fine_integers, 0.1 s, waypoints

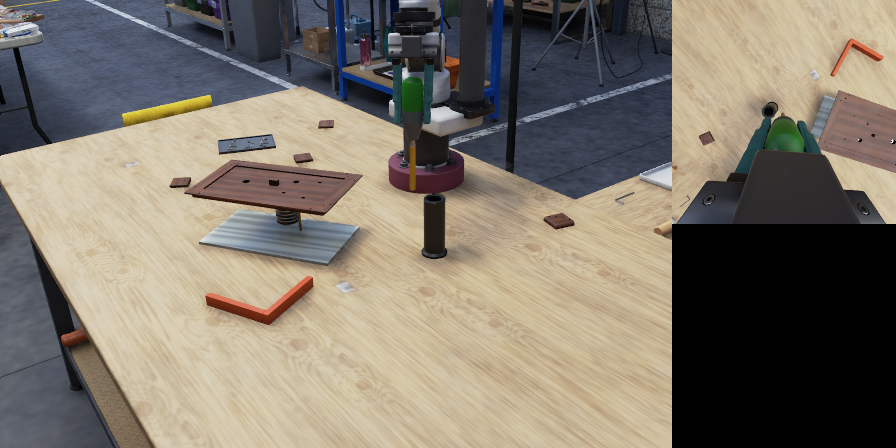R 232 255 264, 15 15 -98, 74 -68 1, 37. Camera 957 1205 667, -45 -77 -45, -84 53 -6
23193,25531,26448,-27929,-12258,-3021,3734

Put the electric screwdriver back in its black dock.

20442,28456,25796,-26935,-13771,-2824,34
